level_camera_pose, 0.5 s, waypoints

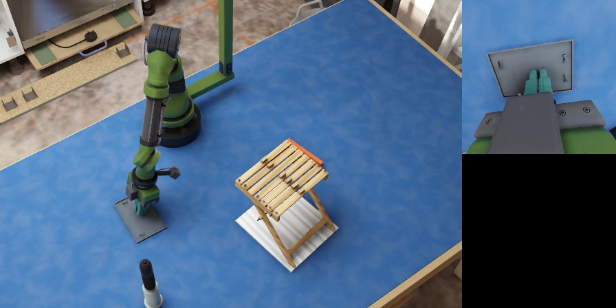R -249 1587 954, -16 98 -11, -55 0 83, 6. Camera 1605, 0 81 59, 100 0 0
R438897489484598489445500583006

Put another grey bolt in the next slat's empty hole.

R457870491446584504433455559000
